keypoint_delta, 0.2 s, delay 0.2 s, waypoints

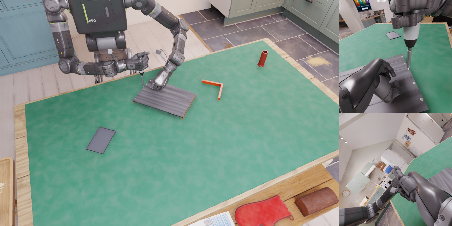R -117 822 1128, 60 -6 80, 79 -10 -60, 0, tips 56 99 78, 22 38 69, 5 37 69, -11 34 67, -28 42 72. L -93 1025 1076, -44 88 17, 38 1 92, 4, tips 17 -33 106, 18 -61 108, 6 -43 74, -10 -41 66, -21 -39 59. Base. Camera 1826, 0 76 65, 100 -1 0

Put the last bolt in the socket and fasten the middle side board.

R499506500500501500500501500t500500500i500502496m500503494r500502495l500501498 L499501501499500496503501504t500500500i500500500m500500500r500500500l500500500 B500500500
